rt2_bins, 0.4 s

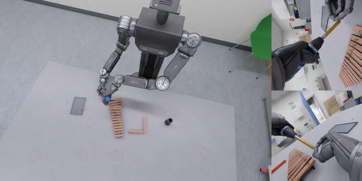R 424 -288 59, 66 72 -24, 75 -66 7, 0, tips 15 34 90, 16 44 91, 5 37 55, -8 35 49, -18 34 45. L 500 -220 149, 75 28 -60, -36 93 0, 0, tips 14 -48 101, 17 -58 103, 4 -34 103, -10 -49 102, -23 -48 91. Base. Camera 770 12 1137, -40 -6 -92, -26 96 5

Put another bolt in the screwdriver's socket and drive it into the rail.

0 128 128 128 128 128 128 255 128 129 128 128 128 128 128 128 128 128 128 128 128 128 128 127 128 127 129 130 131 255 128 128 128 128 128 128 128 128 128 128 128 128 128 128 128 128 128 128
